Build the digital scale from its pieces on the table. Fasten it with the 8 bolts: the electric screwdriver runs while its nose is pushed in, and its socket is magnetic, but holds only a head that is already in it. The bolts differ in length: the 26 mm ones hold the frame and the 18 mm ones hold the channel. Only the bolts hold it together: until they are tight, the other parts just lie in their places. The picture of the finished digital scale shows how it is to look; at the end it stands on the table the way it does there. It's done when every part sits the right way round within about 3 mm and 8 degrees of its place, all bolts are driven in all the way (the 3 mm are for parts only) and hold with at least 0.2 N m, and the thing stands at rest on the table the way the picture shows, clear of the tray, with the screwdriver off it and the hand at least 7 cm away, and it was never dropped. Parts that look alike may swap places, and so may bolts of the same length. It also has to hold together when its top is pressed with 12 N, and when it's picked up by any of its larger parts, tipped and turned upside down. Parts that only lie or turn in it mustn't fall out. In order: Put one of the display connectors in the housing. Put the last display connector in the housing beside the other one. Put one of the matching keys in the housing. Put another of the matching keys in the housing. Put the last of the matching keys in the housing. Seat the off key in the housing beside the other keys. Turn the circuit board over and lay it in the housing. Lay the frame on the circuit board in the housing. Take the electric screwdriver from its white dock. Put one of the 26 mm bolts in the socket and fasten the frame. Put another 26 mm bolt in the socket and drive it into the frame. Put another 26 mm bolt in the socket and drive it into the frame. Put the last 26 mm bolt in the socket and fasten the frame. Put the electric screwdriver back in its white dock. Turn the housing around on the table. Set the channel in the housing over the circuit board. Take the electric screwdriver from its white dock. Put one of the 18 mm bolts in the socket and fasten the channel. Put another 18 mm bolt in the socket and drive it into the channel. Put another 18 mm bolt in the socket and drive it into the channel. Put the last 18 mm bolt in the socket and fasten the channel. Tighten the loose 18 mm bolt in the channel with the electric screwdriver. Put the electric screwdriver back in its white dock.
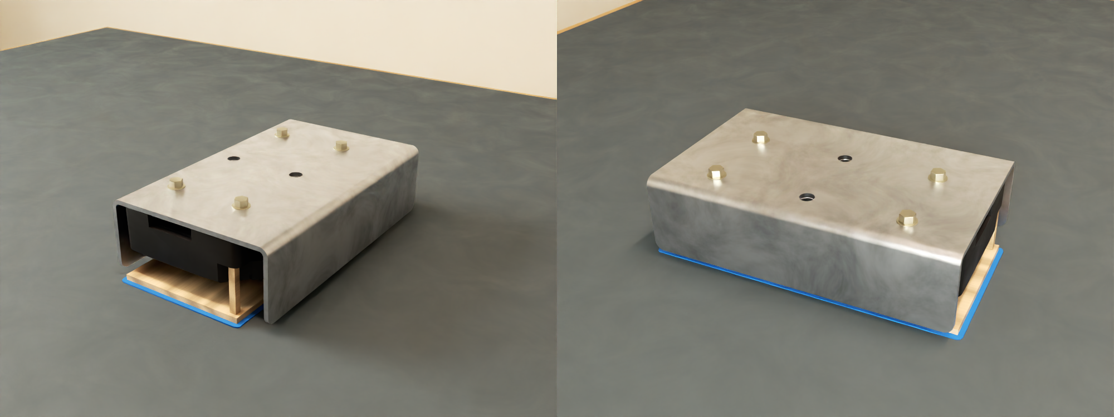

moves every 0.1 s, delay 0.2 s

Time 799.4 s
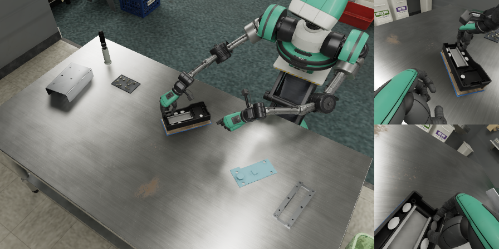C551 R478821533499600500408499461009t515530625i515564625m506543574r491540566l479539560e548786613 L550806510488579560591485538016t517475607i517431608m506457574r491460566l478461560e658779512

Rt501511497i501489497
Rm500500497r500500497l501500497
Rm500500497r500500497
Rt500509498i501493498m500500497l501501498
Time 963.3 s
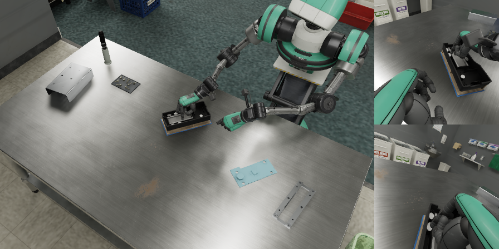C551 R497818522476590465407469482000t521544580i518548624m507544574r490540566l478539559e561801622 L550806510488579560591485538016t517475607i517431608m506457574r491460566l478461560e658779512

R500508501e499499502
hold
hold
hold
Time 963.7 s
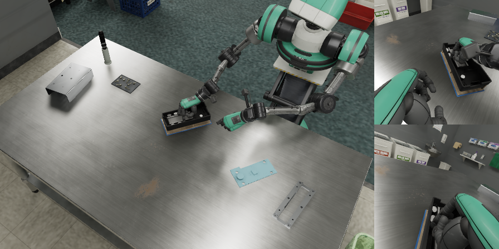C551 R497822522476590465407469482000t521544580i518548624m507544574r490540566l478539559e561802623 L550806510488579560591485538016t517475607i517431608m506457574r491460566l478461560e658779512

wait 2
R500500500
hold
R499500499
R498500499
hold
R499499499
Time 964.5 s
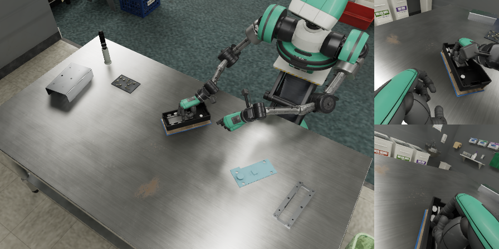C551 R497822522477591465407469482000t521544580i518548624m507544574r490540566l478539559e561801623 L550806510488579560591485538016t517475607i517431608m506457574r491460566l478461560e658779512

R498499499
hold
Ri499501500
hold
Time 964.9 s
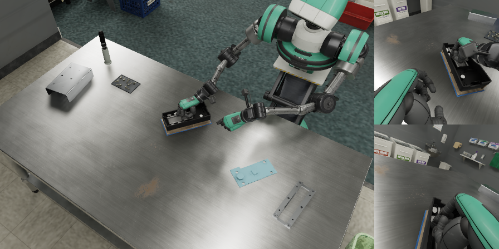C551 R496822522477590464407469482000t521544580i518547624m507544574r490540566l478539559e561801623 L550806510488579560591485538016t517475607i517431608m506457574r491460566l478461560e658779512

hold
hold
Ri500502501
hold
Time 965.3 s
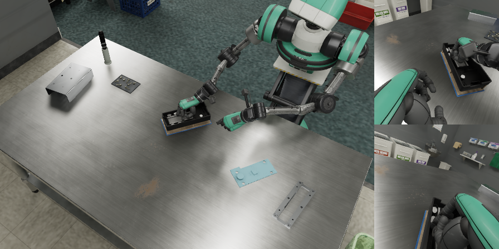C551 R496822522476590464407469482000t521544580i518546624m507544574r490540566l478539559e561801623 L549806510488579560591485538016t517475607i517431608m506457574r491460566l478461560e658779512

hold
hold
R501499500
R502497501i499502501
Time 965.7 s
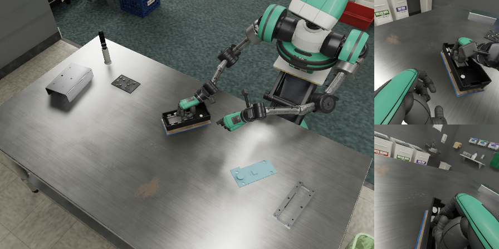C551 R496822522476590464407469482000t521544580i518547624m507544574r490540566l478539559e561801623 L550806510488579560591485538016t517475607i517431608m506457574r491460566l478461560e658779512

R500494501i499501500
R496492500
R491493498
R487496496i500499500
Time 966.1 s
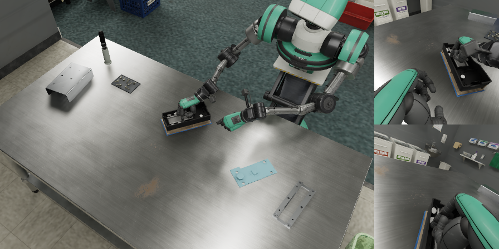C551 R496820522477590464407469482000t521544580i517548624m507544574r490540566l478539559e560801622 L550806510488579560591485538016t517475607i517431608m506457574r491460566l478461560e658779512

R485499495
R485500495i500499500
R489501496
R495503498i500501500
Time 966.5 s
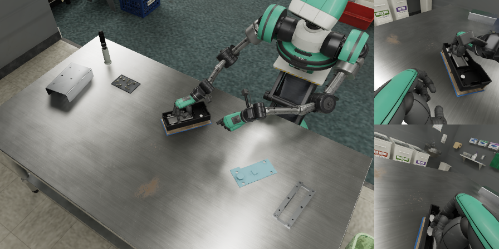C551 R490819520477591465407469482000t521544580i517547624m507544574r490540566l478539559e558799619 L549806510488579560591485538016t517475607i517431608m506457574r491460566l478461560e658779512

R499505499
R500505500
R500503500i500502501
R500501500i500502501
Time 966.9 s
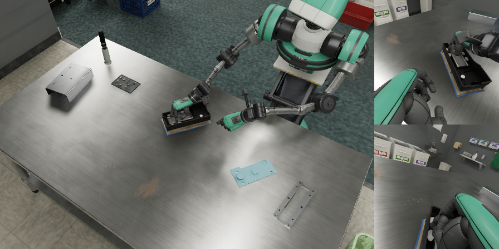C551 R488821519477591465407469482000t521544580i518546624m507544574r490540566l478539559e558799618 L550806510488579560591485538016t517475607i517431608m506457574r491460566l478461560e658779512

hold
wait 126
R501500501
hold
R501499501
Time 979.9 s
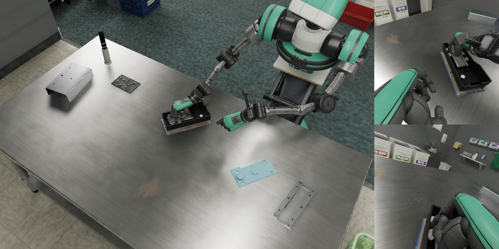C551 R488822519477590464407469482000t521544580i518548625m507544574r490540566l478539559e558799618 L550806510488579560591485538016t517475607i517431608m506457574r491460566l478461560e658779512

R501499500
R501500500
hold
hold
